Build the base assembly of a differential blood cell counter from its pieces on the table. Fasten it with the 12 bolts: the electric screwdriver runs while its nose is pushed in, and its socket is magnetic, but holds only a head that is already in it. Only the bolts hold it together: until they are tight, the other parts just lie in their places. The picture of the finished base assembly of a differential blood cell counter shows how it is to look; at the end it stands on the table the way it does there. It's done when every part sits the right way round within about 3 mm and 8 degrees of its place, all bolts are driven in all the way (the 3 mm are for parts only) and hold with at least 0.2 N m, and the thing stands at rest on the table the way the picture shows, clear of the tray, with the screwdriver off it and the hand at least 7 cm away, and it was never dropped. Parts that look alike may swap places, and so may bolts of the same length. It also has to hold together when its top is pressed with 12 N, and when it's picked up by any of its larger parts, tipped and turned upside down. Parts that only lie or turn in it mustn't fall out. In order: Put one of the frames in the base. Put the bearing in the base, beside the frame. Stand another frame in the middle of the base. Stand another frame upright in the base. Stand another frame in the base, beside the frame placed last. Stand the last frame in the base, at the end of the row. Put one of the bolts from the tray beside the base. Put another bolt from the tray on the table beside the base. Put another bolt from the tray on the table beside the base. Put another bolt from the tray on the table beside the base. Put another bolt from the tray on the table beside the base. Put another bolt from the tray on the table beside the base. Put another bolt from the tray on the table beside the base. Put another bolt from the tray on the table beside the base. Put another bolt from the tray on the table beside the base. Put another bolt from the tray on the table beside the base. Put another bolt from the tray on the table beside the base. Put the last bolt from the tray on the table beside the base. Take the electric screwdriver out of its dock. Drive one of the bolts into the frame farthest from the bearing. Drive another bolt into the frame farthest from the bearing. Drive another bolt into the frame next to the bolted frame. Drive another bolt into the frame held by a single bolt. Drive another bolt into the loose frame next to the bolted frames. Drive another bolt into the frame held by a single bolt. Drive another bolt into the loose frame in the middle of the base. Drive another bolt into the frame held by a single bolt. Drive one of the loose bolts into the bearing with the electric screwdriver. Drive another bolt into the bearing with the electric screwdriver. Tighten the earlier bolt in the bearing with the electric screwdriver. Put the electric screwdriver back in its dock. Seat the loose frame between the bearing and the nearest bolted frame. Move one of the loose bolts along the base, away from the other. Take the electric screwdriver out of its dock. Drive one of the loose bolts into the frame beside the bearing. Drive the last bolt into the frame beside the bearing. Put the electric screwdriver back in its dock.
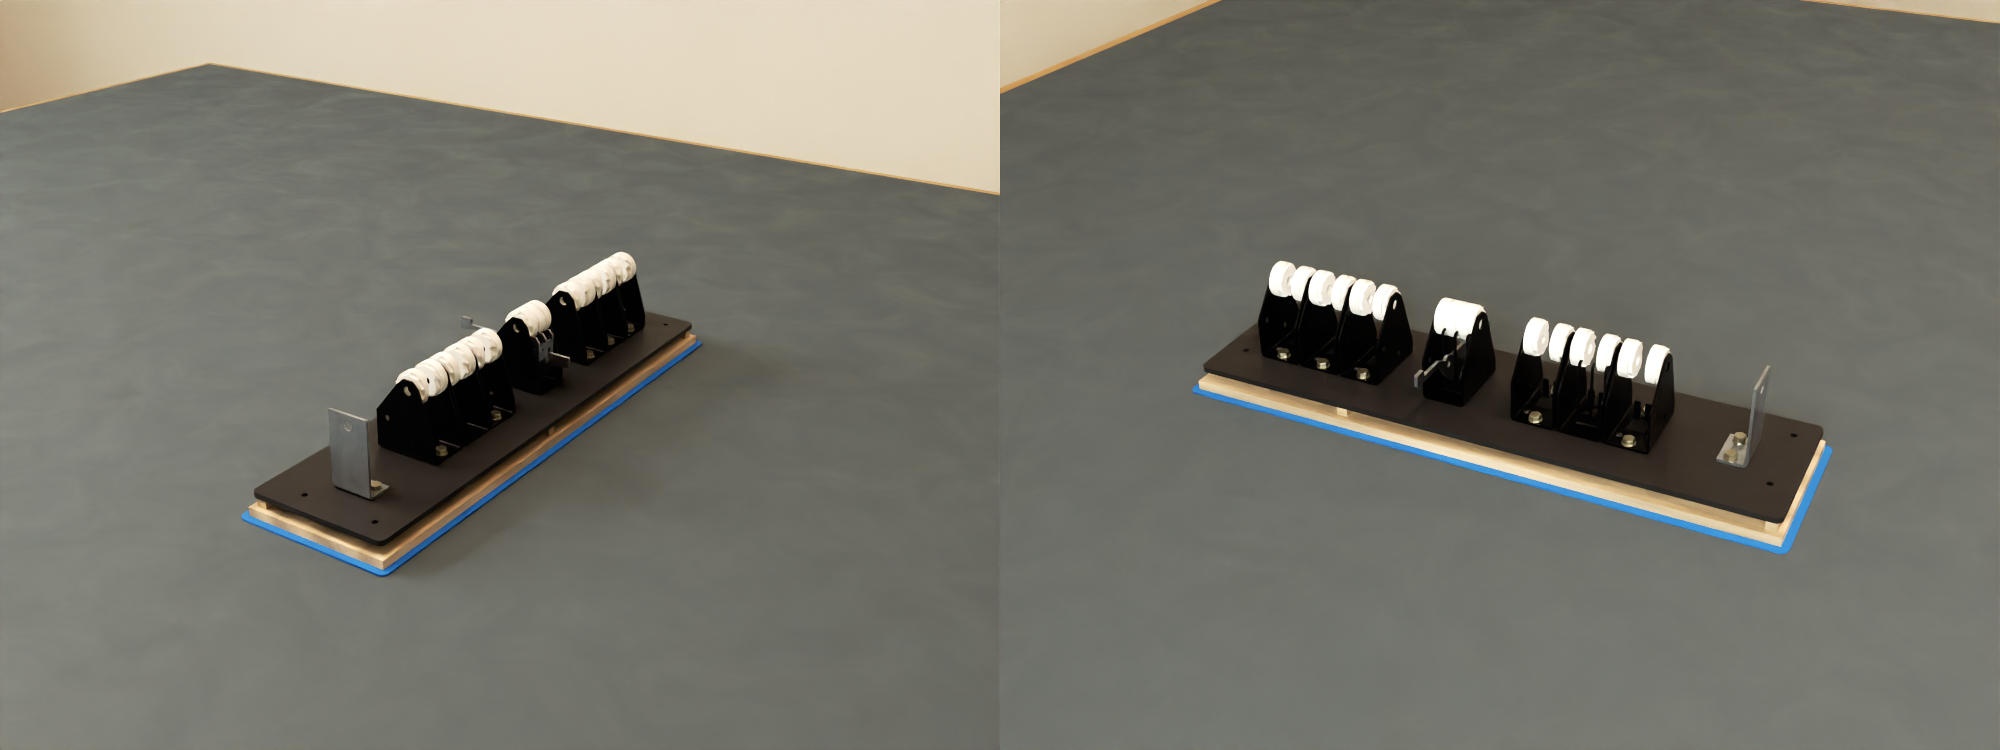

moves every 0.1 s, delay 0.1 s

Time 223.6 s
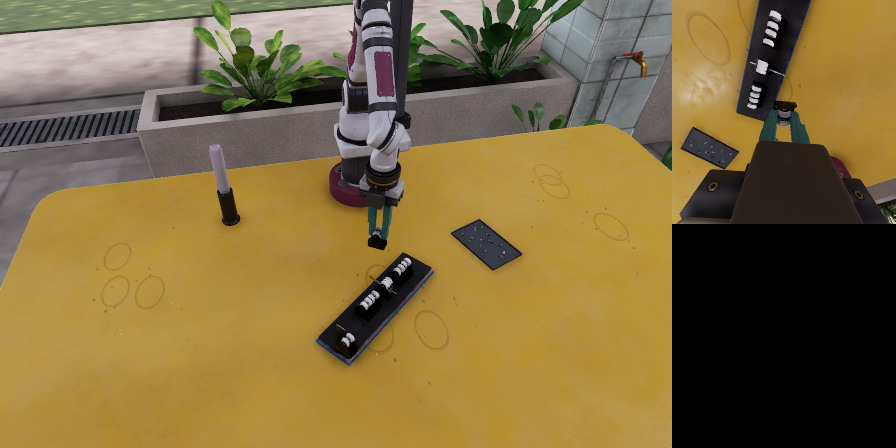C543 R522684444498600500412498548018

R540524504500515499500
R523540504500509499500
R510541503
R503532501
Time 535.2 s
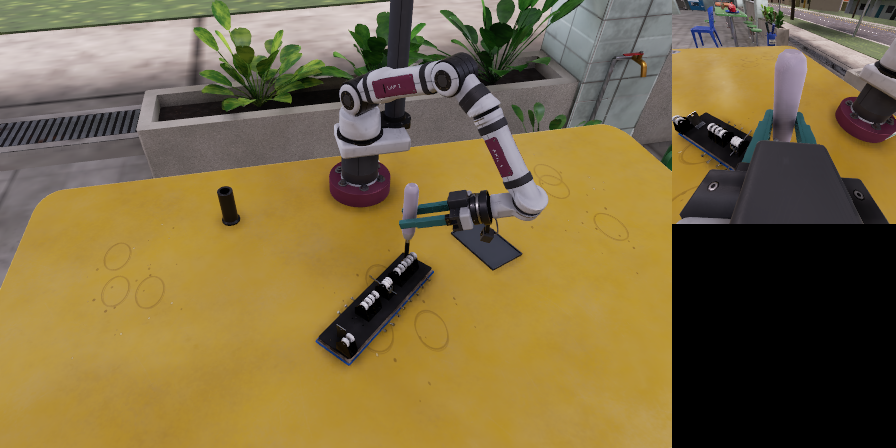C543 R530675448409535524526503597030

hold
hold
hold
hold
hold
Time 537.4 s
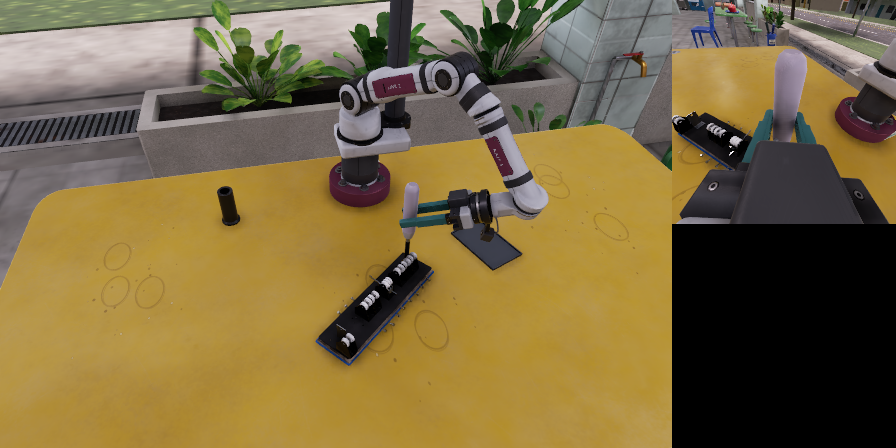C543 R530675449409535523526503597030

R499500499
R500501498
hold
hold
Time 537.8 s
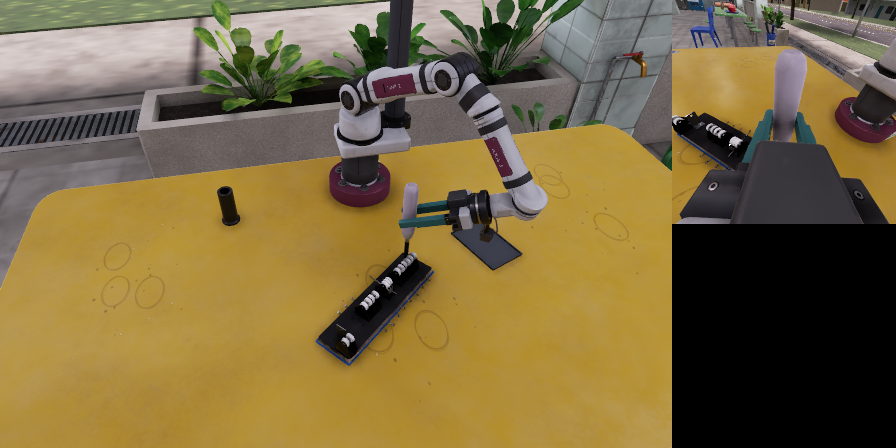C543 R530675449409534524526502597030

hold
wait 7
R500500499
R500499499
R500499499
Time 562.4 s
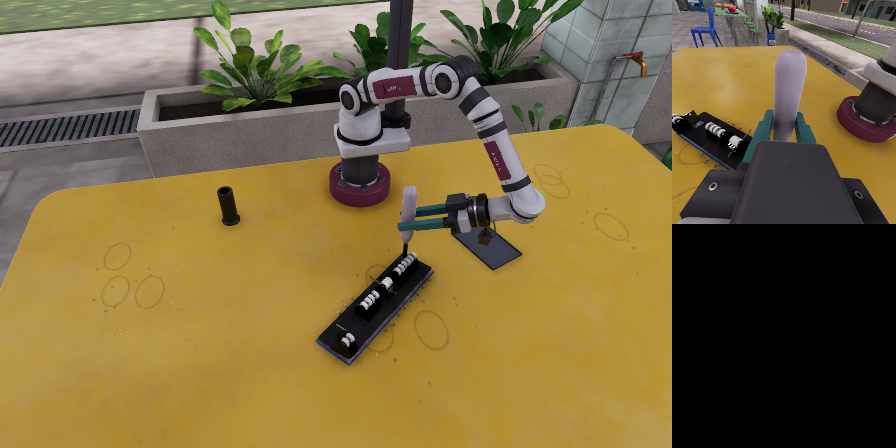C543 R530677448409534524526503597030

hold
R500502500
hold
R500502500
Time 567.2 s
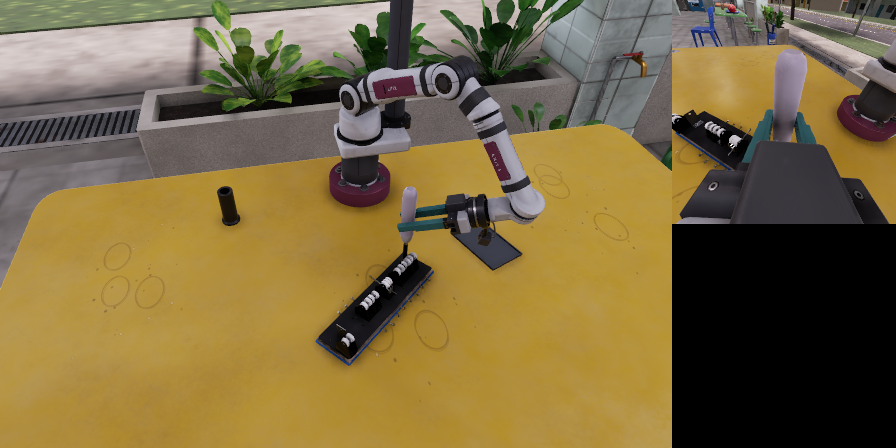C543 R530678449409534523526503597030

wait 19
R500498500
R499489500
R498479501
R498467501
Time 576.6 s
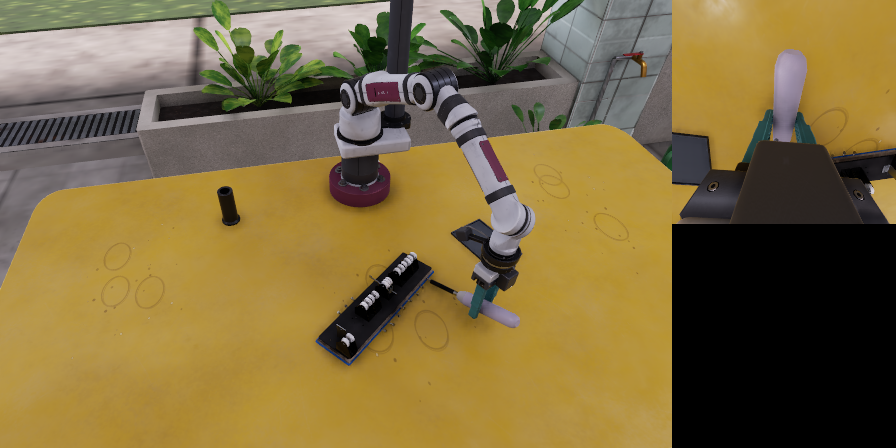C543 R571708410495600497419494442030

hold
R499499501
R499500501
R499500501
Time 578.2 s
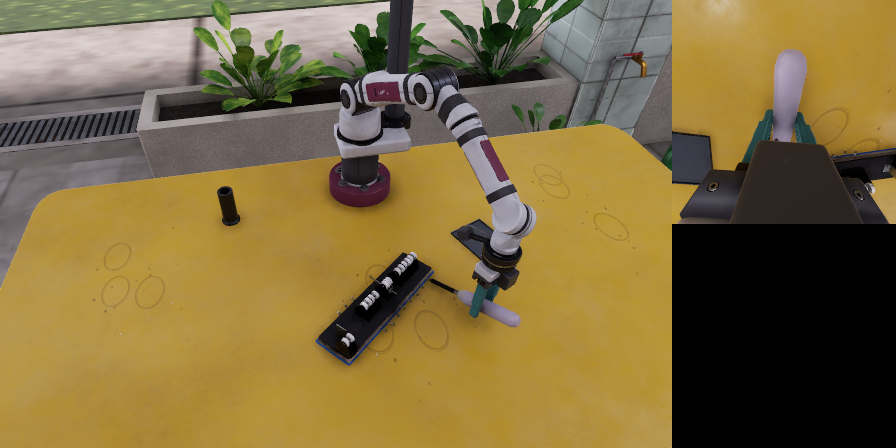C543 R572708409495600497419494442030

hold
hold
hold
hold
hold
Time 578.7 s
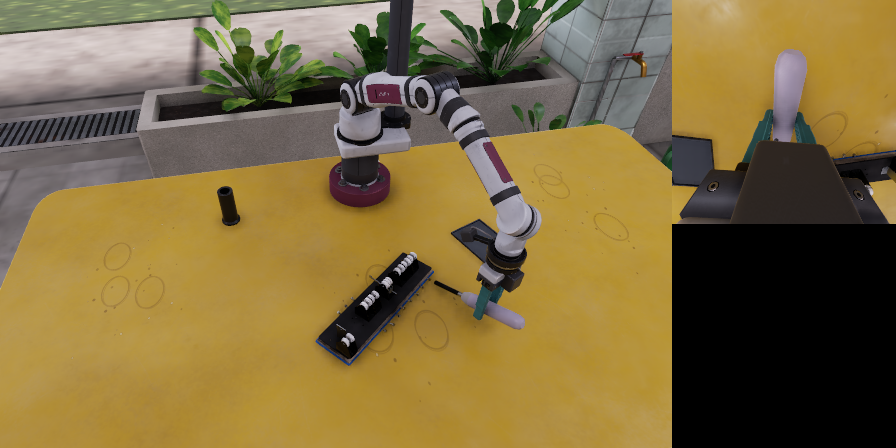C543 R573707408495600497419494442030

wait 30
R501499501500499500500
R503498505500496499500
R505498508500493499500
R505498508500493499500
R505498507500495499500
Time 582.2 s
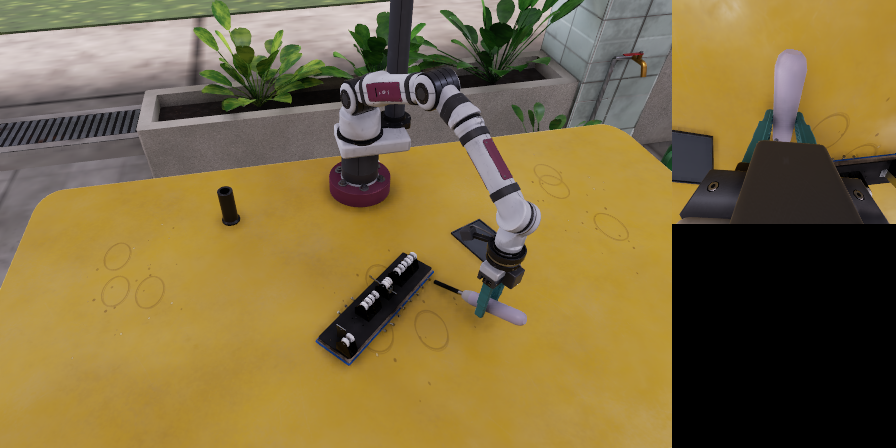C543 R574707410496600497422495437030

R503498504501497499500
hold
R499499500500500500500
hold
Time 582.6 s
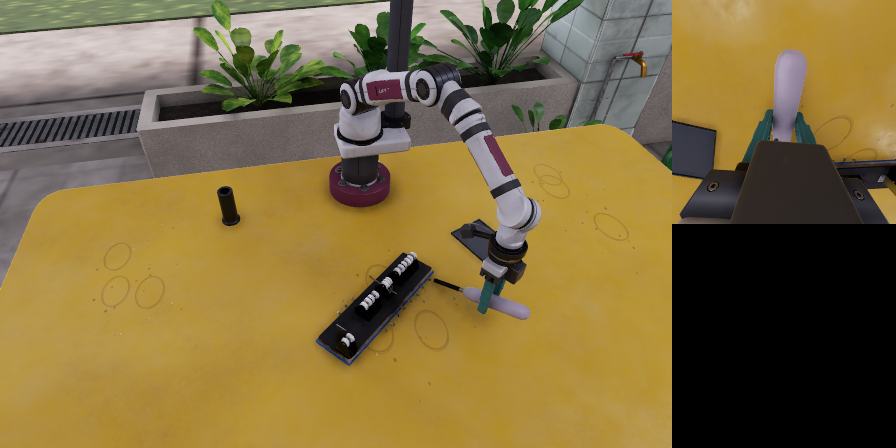C543 R575707412498600497426496433030

hold
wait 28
R500500500
R499502502
R497503503
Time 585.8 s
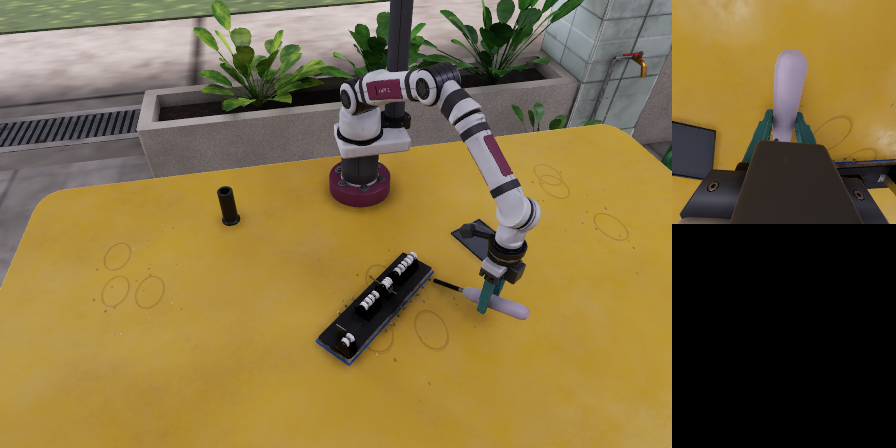C543 R575707412497600497426496433030

R497503503
R497501503
R498500502
hold
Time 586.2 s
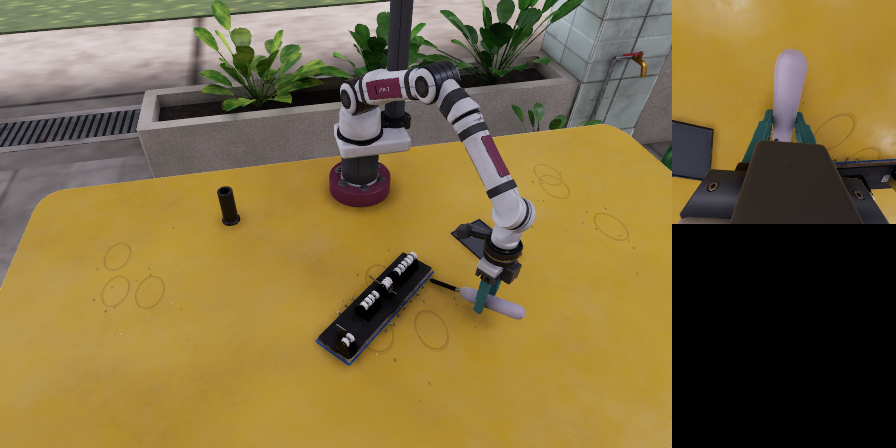C543 R574708413497600497426496433030

R499499501
R498499501
R498500501
R499500501
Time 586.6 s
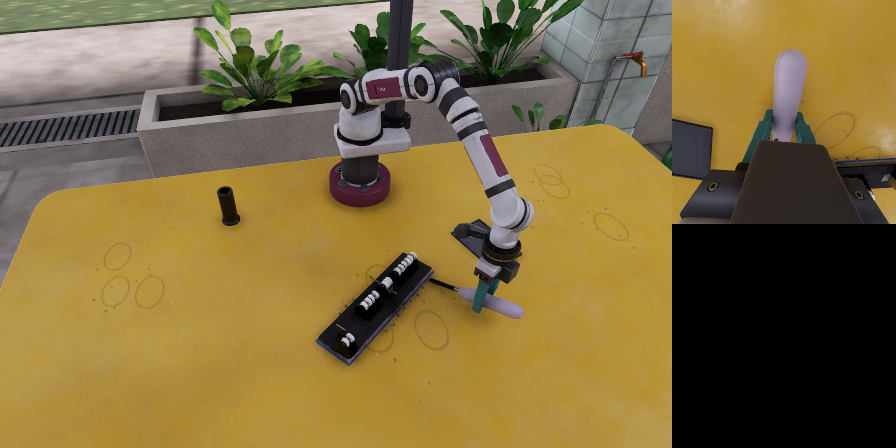C543 R573708414497600497425496433030

hold
R499499501
hold
R500499501
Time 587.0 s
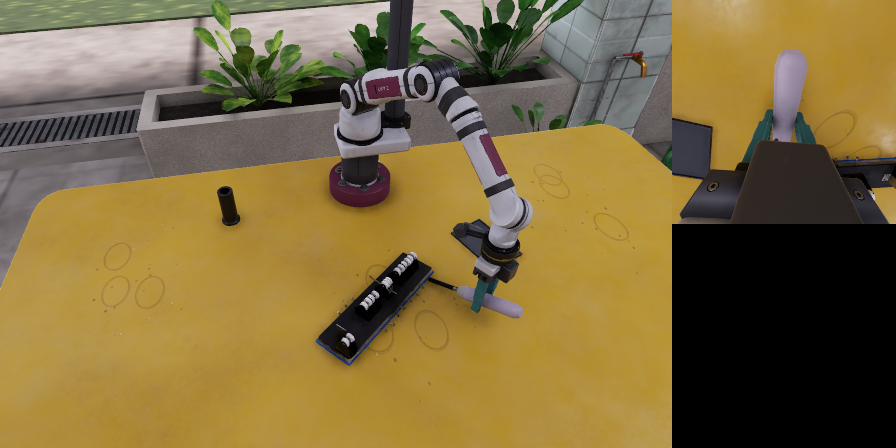C543 R573708414497600496425496433030

R500498500
R501497499
R503497496
R505497494
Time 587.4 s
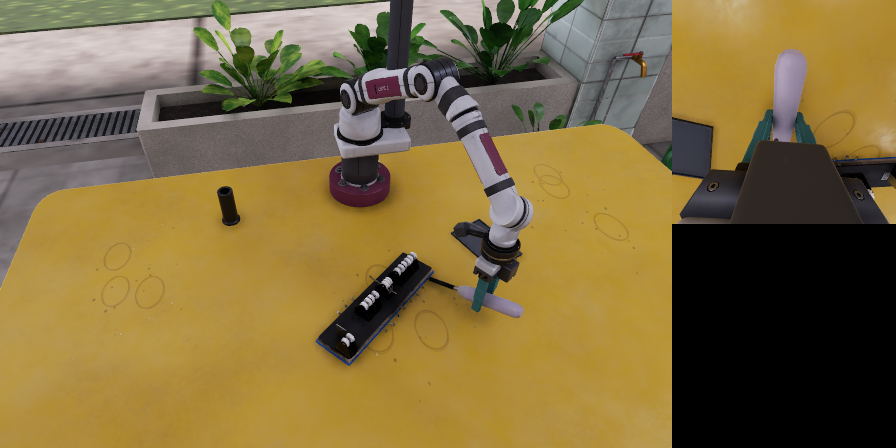C543 R574708413497600497426496433030

R506496494
R506496494
R504497496
hold
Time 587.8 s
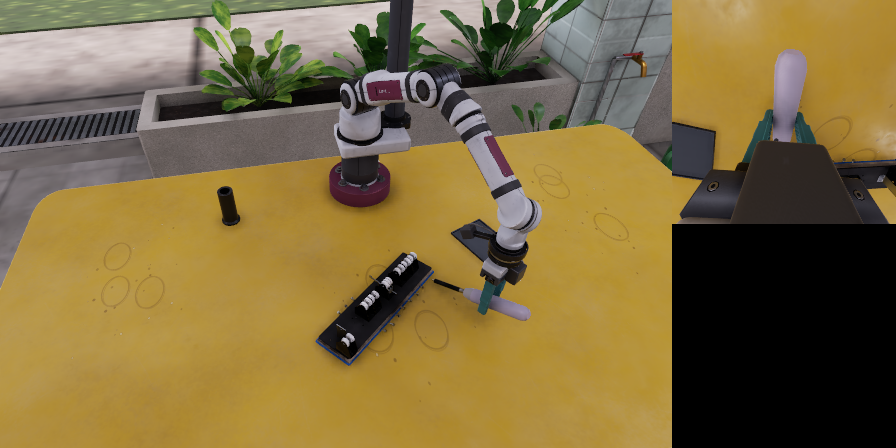C543 R576706411497600497426496433030

hold
hold
hold
hold
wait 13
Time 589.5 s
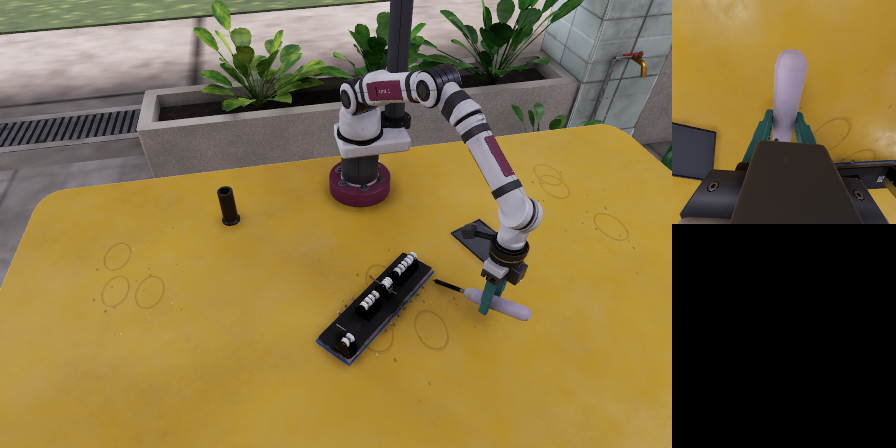C543 R576706411497600497426496433030

hold
hold
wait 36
R500495500
R500489499
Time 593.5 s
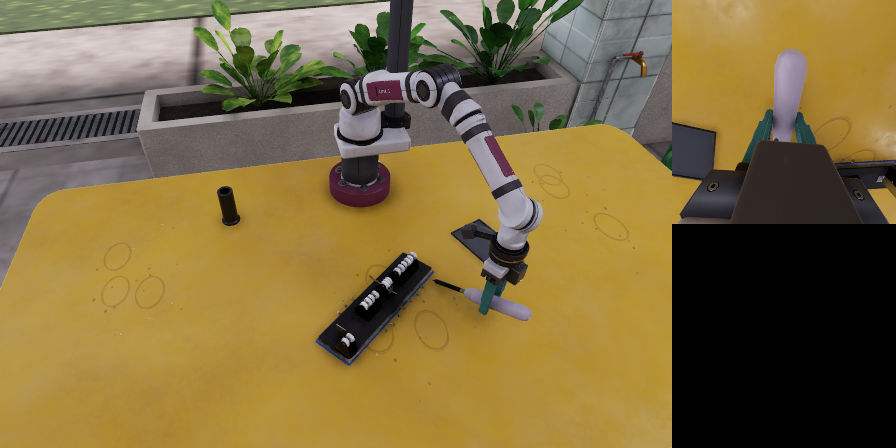C543 R576706411497600497426496433030

R500484499
R500482498500501501500
R495485495500506503500
R489491492499512506500
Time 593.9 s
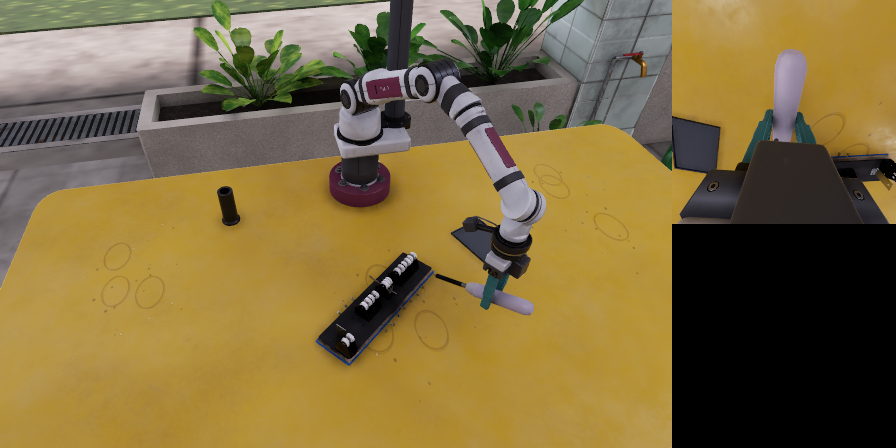C543 R576700410497600497425495434030

R483497489498518509500
R479500488497522512500
R476500489495524513500
R474497491494525513500
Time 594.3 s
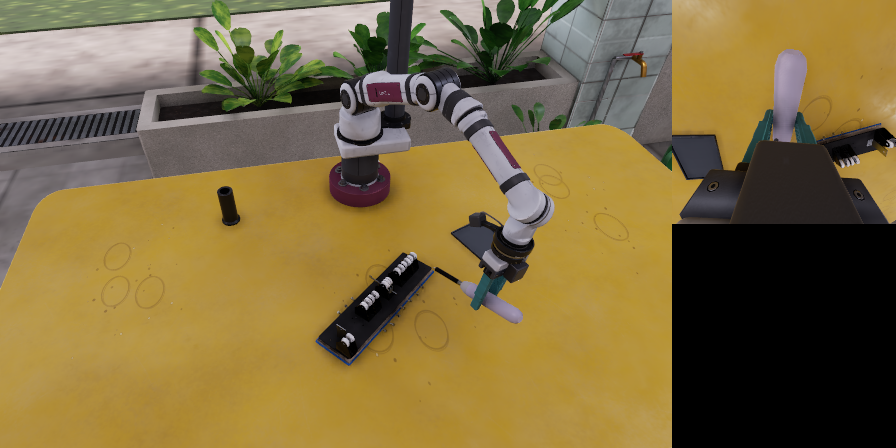C543 R569698406483599497412484455030

R474494493493524512500
R475492496492523513500
R475490500491523513500
R475488502490523513500
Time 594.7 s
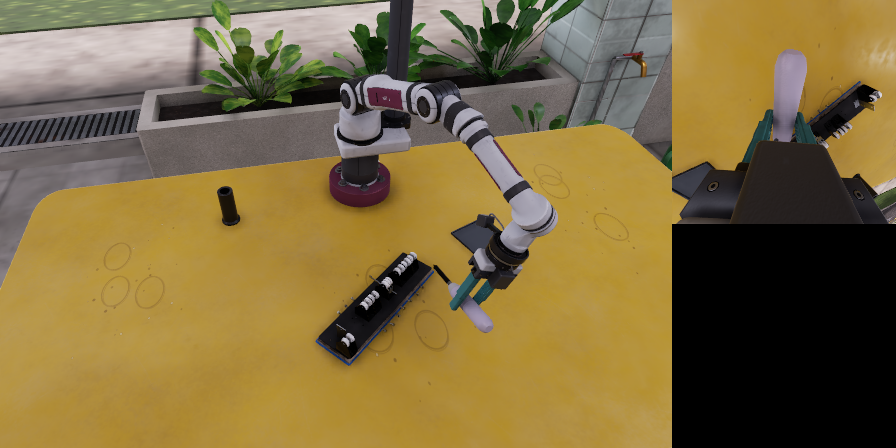C543 R557696403464593497407464492030

R475485505489523514500
R476482508488522514500
R478480511487521513500
R481479513487521513500
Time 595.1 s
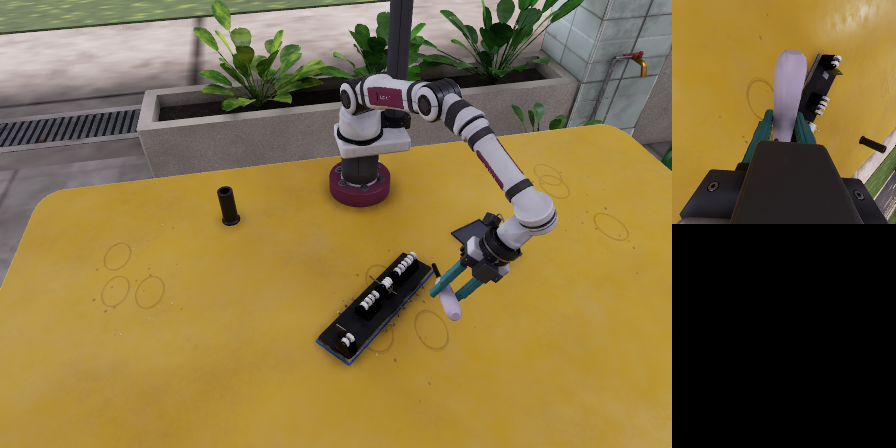C543 R544689405444583498422448535030

R484477514486520514500
R486476516485519514500
R489476519484519514500
R492476522483518514500
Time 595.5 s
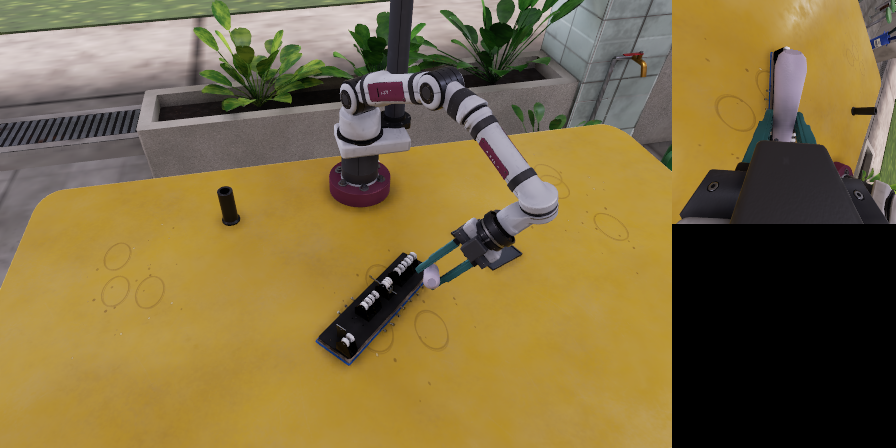C543 R538680410430572499444446563030

R495477524482517514500
R498479526482516514500
R501480528482515514500
R504482529480514514500
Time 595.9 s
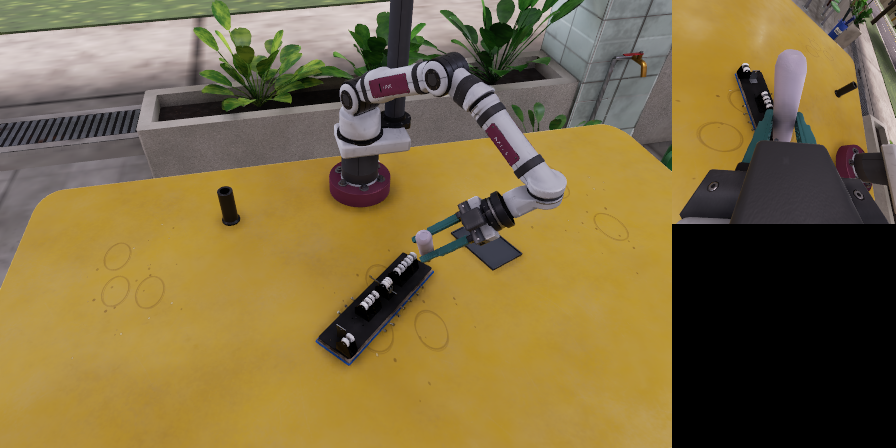C543 R535669422416554501477462589030

R507485529480513514500
R509489529480512514500
R508498526482510512500
R505508523486507510500
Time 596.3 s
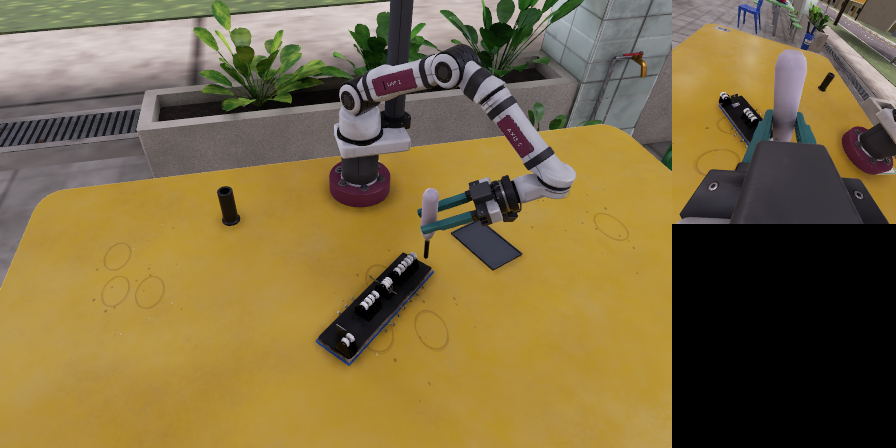C543 R538663433408538503498486599030

R502515515492504506500
R499519507
R497517503
R498513502
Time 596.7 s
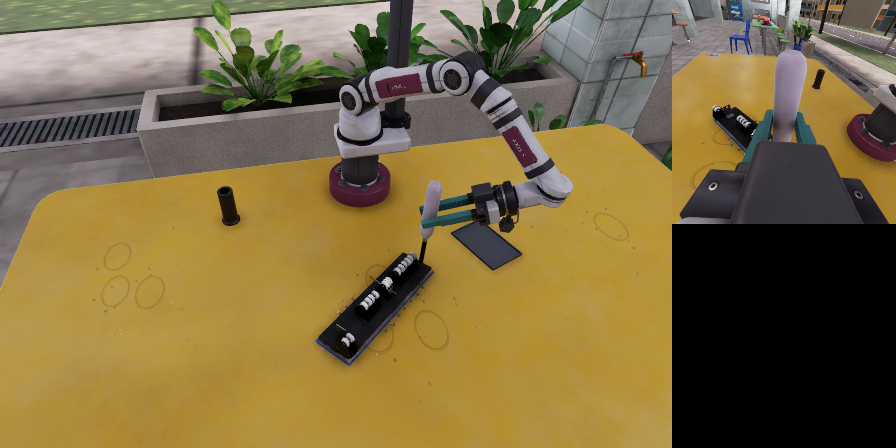C543 R539669440405530505505500600030

R499509501
R499507501
hold
hold
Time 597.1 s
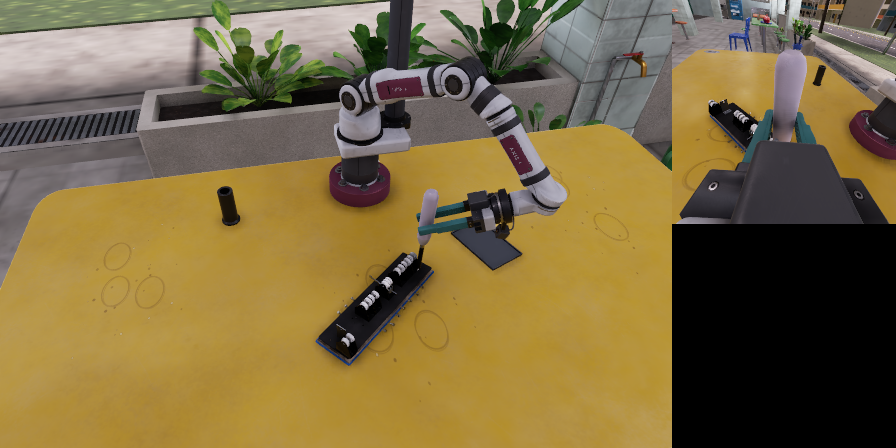C543 R538673441405530505505500600030

hold
R499500500
hold
R500499500
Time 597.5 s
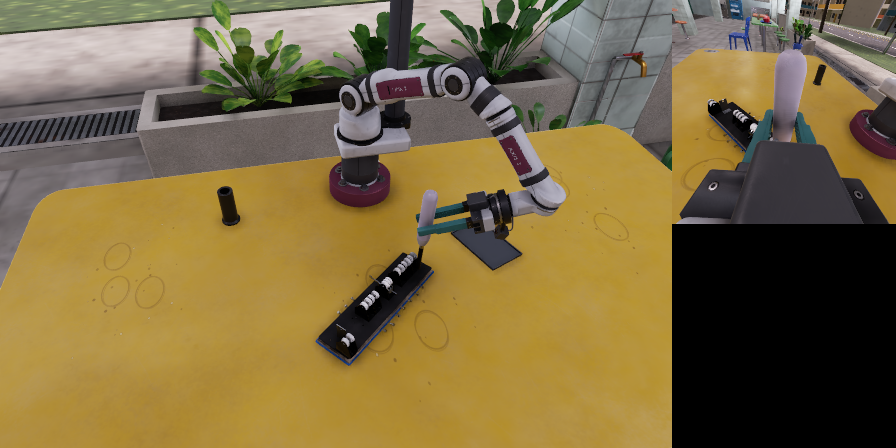C543 R538674441405530505505499600030

hold
hold
hold
hold
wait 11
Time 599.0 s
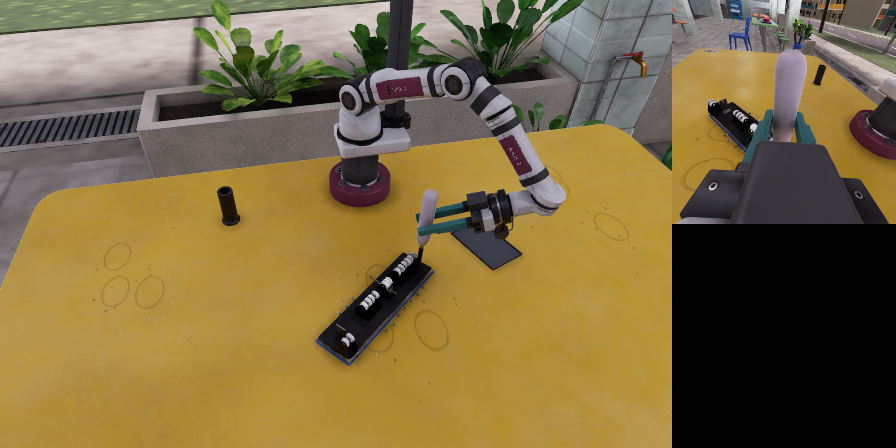C543 R538674441405530505505499600030

hold
hold
hold
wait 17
R498500501
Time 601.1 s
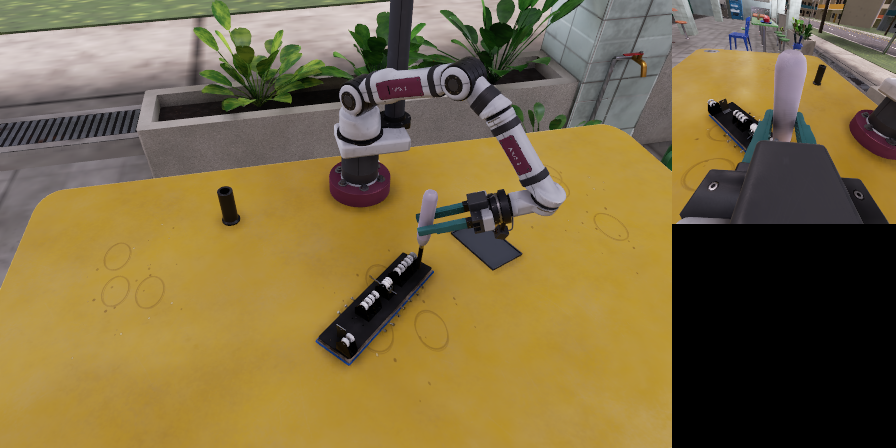C543 R538674441405530505505499600030

R496499502
R496500501
R497501500
R498501500
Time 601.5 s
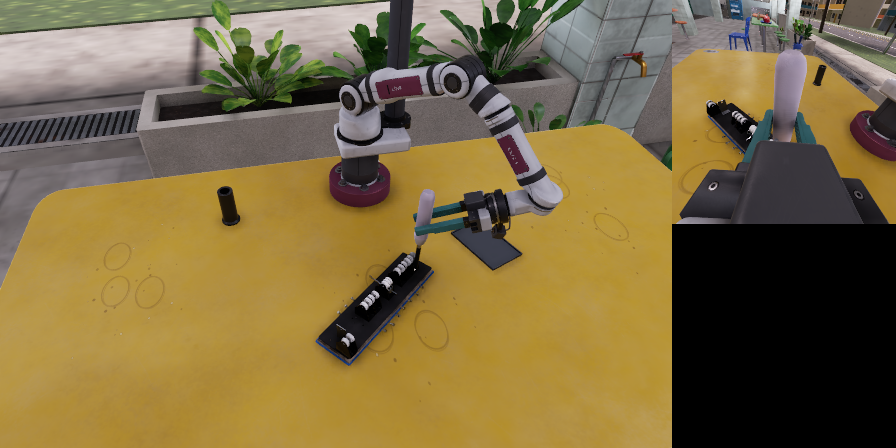C543 R536674441405530505505499600030

hold
R500500501
R501501501
hold
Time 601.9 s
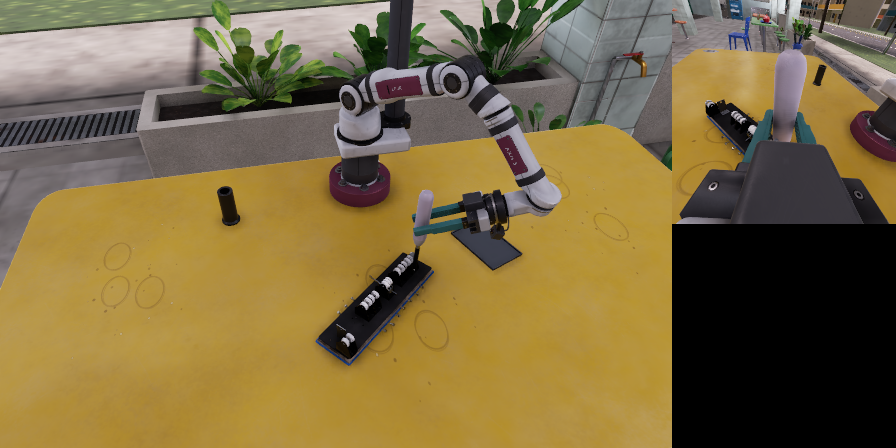C543 R536674441405530505505499600030

R500501500
hold
hold
R500500501
R500501501
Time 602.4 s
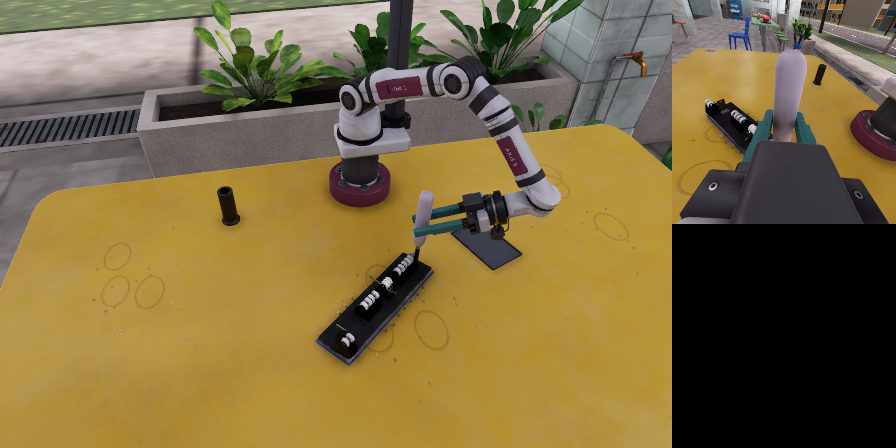C543 R536675441405530505505499600030

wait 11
R500501500
hold
hold
hold
hold
hold
hold
hold
hold
hold
hold
R499502499
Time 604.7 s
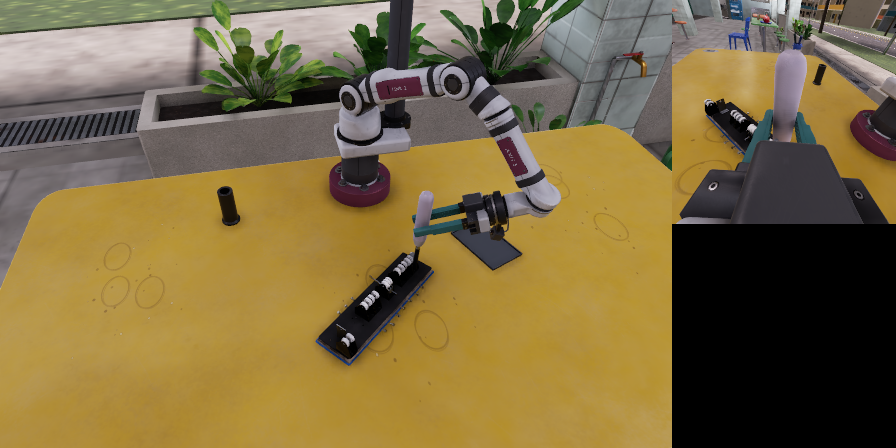C543 R536675441405530505505499600030

R499503499
R500503500
R500502501
R500502501
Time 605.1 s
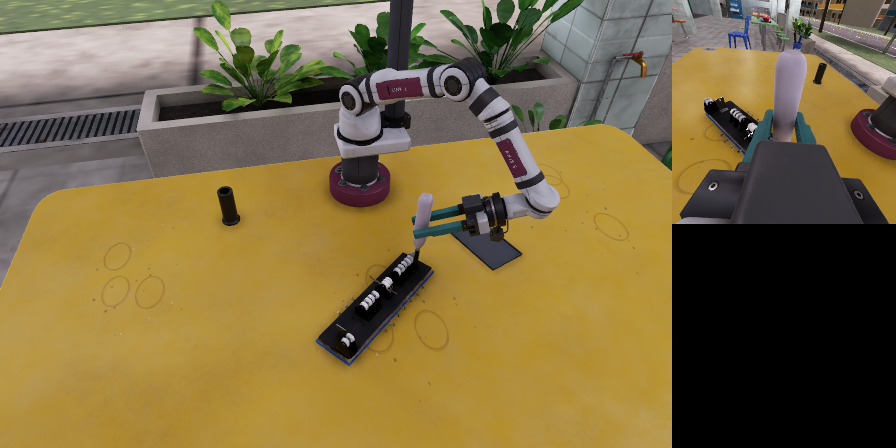C543 R536676441405530505505499600030

R500503500
R500503500
R499503500
R499502500
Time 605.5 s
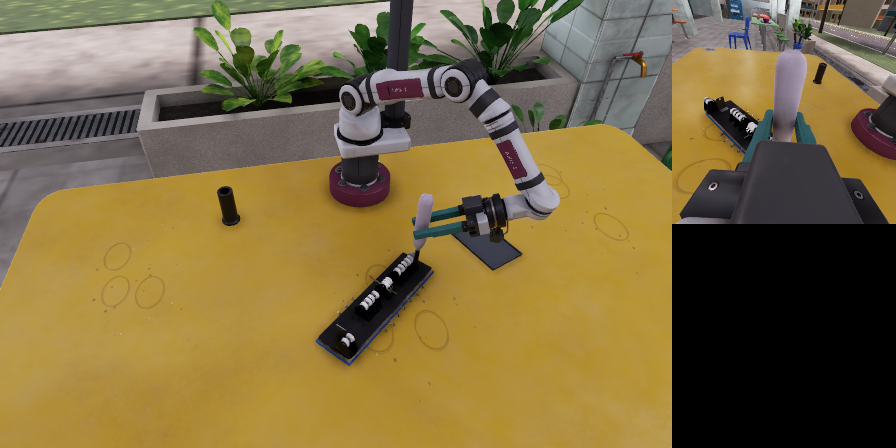C543 R536677441405530505505499600030

hold
hold
R500502500
hold
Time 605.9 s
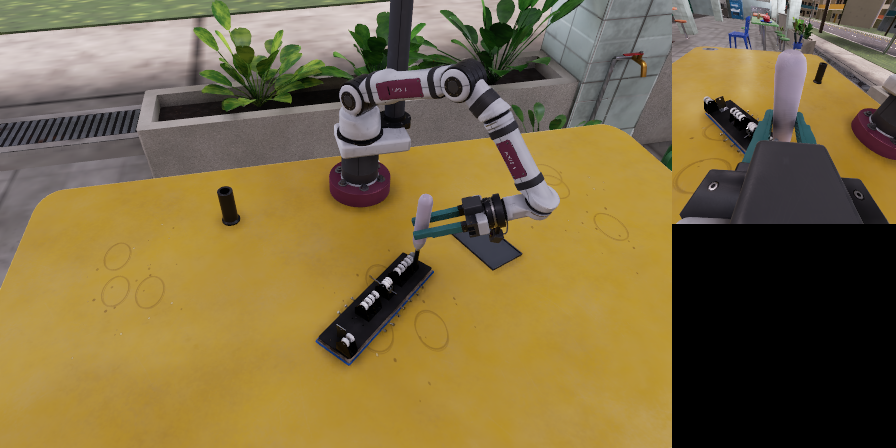C543 R536677441405530505505499600030

hold
hold
hold
R499501501
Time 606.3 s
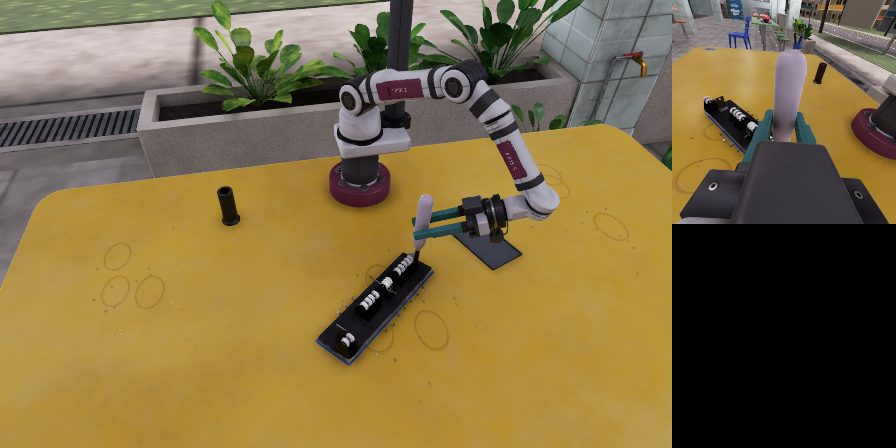C543 R536677441405530505505499600030

hold
hold
hold
R500501500
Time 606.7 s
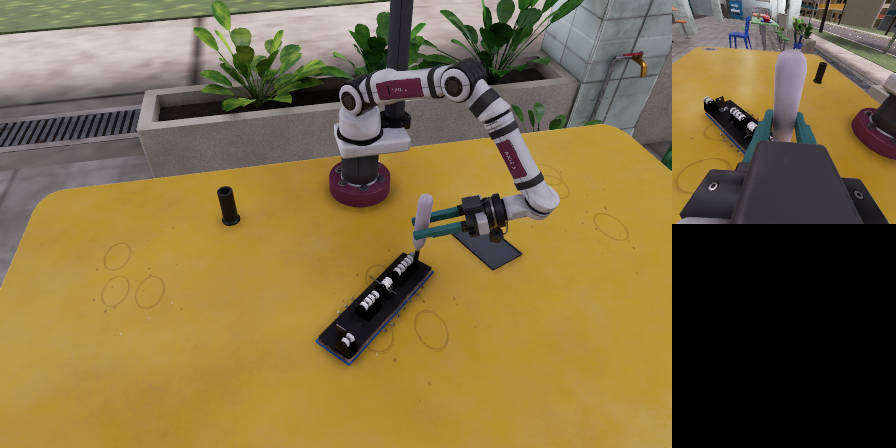C543 R536677442405530505505500600030

R500502500
hold
R500501500
hold
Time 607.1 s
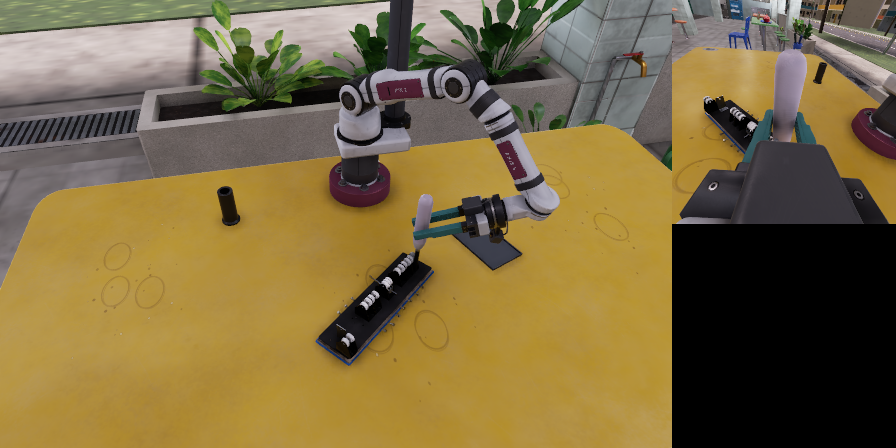C543 R536677441405530505505499600030

hold
hold
R499502500
hold
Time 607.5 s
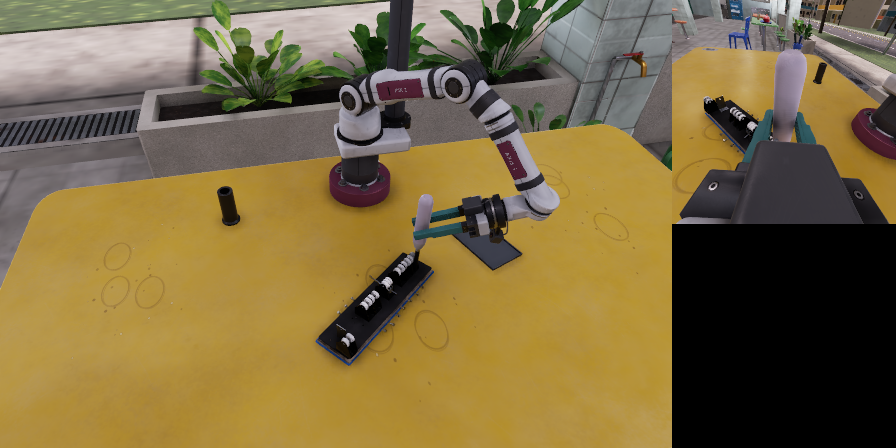C543 R536677441405530505505499600030

R500502500
hold
hold
hold
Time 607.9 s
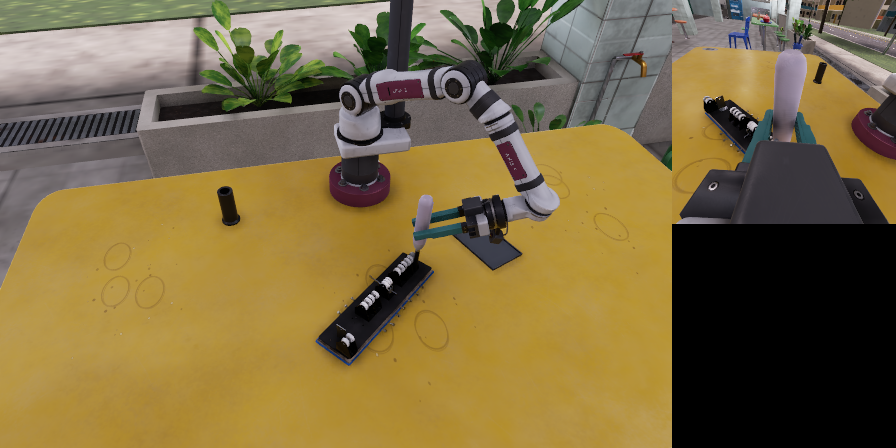C543 R536678441405530505505499600030

hold
hold
hold
R499502500
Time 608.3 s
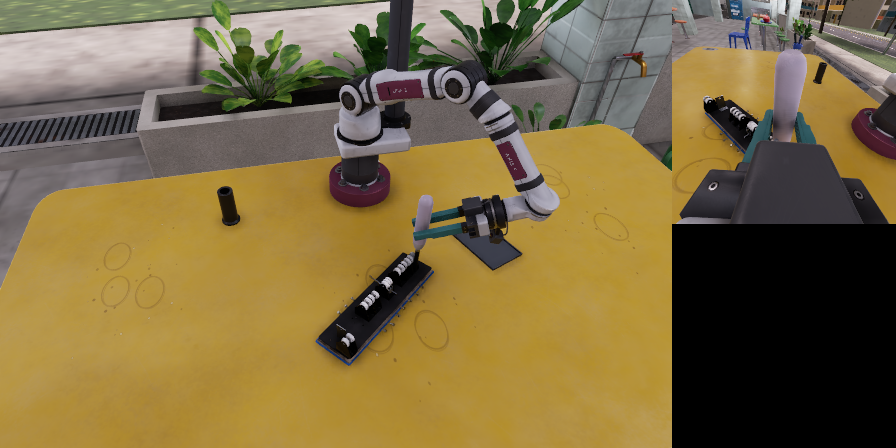C543 R536678441405530505505499600030

hold
hold
hold
hold
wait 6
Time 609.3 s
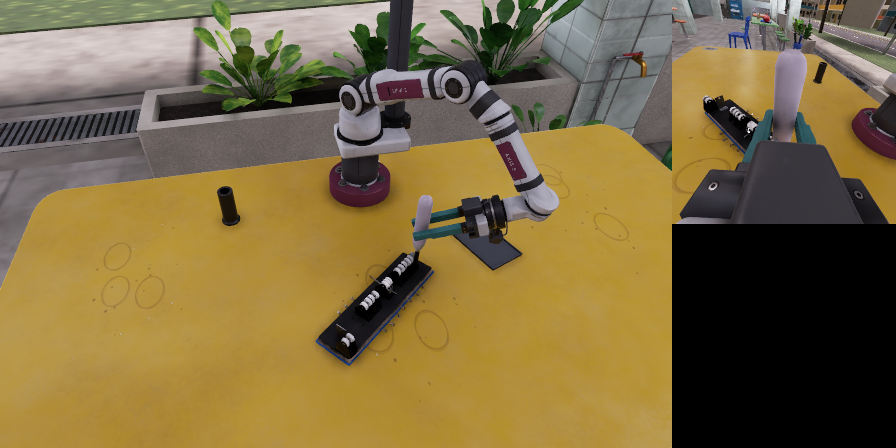C543 R536678441405530505505499600030

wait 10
R500501500
R501493500
R502483499
R503471498
R503462497
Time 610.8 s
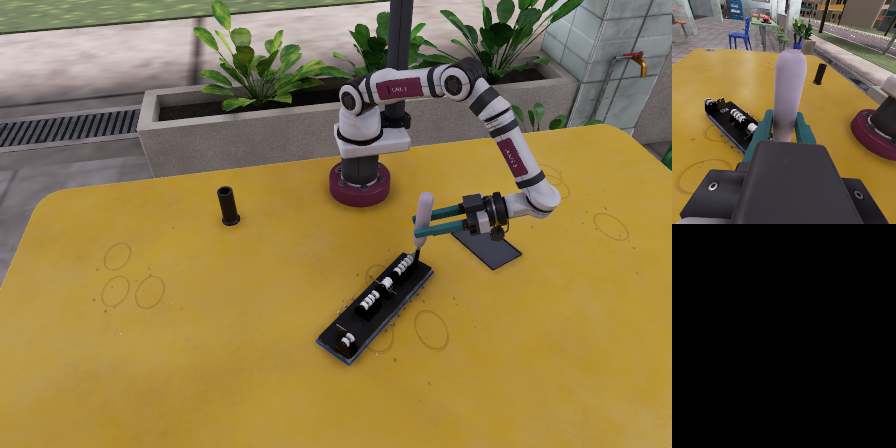C543 R536674441405530505505499600030

R499466495504499498500
R493476493510496495500
R487490491516493492500
R484503490520491489500
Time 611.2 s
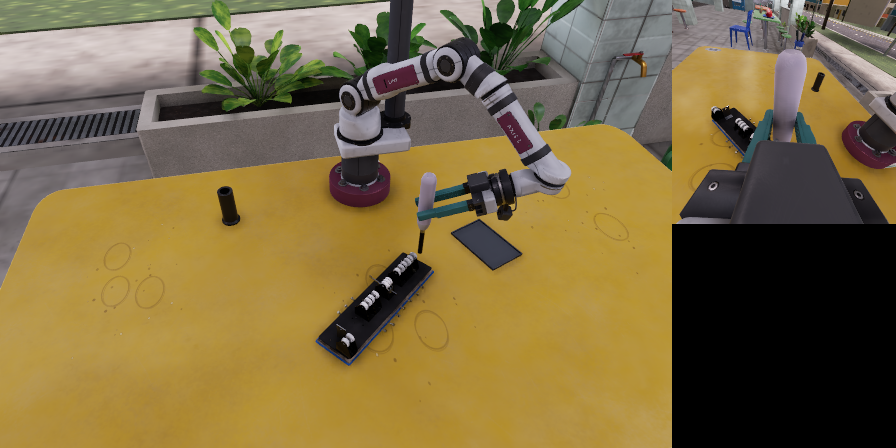C543 R536661439406535505502492600030

R485511487521490487500
R488515483521488487500
R492518480520487487500
R496519479519486486500
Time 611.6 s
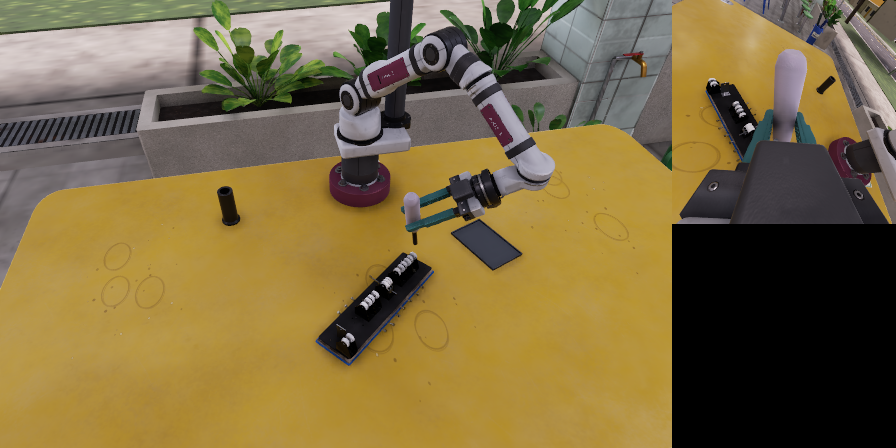C543 R529666432415552504480459589030

R500520479518485486500
R502521479518483486500
R506522478517482486500
R512522478516482486500
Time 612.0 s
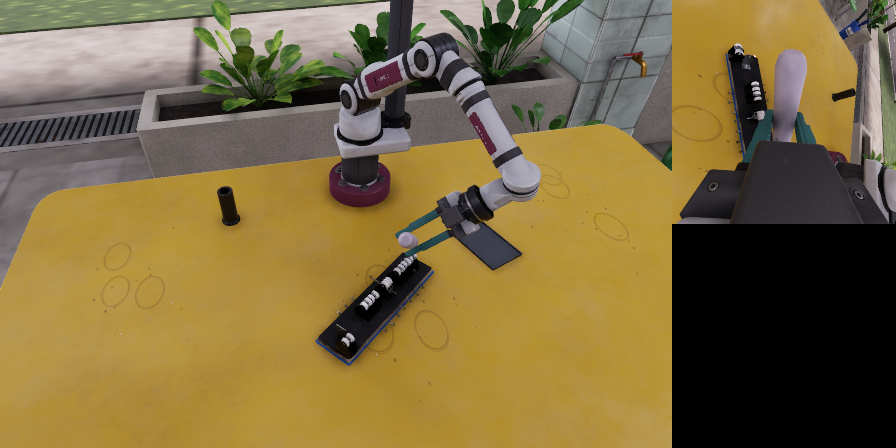C543 R529675424425566503454445570030

R516522481516481486500
R517522483515480486500
R519521486513480486500
R521519488513479486500
